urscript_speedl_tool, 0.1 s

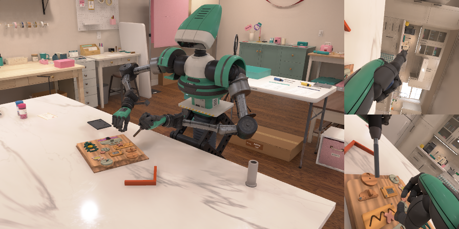R -247 618 1442, -9 94 -33, -27 -35 -90, 3, tips 17 34 106, 18 60 107, 7 43 74, -10 40 66, -21 39 60. L -140 445 1292, -78 -62 -3, 31 -43 85, 0, tips 64 -96 79, 22 -38 74, 5 -37 74, -11 -29 66, -28 -39 71. Base. Camera 713, 1 34 94, 100 -2 0

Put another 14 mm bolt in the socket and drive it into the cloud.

speedl(in_tool([0.000, 0.000, 0.000, 0.00, 0.00, 0.00]), a=5) # right
rq_move(248) # right
set_thumb([0.000, 0.000, 0.000]) # right
set_index([0.000, 0.000, 0.000]) # right
set_middle([0.000, 0.000, 0.000]) # right
set_ring([0.000, 0.000, 0.000]) # right
set_little([0.000, 0.000, 0.000]) # right
speedl(in_tool([0.118, -0.041, -0.051, -0.08, 0.45, -0.55]), a=5) # left
rq_move(255) # left
set_thumb([0.000, 0.000, 0.000]) # left
set_index([0.000, 0.000, 0.000]) # left
set_middle([0.000, 0.000, 0.000]) # left
set_ring([0.000, 0.000, 0.000]) # left
set_little([0.000, 0.000, 0.000]) # left
set_base([0.000, 0.000, 0.00])
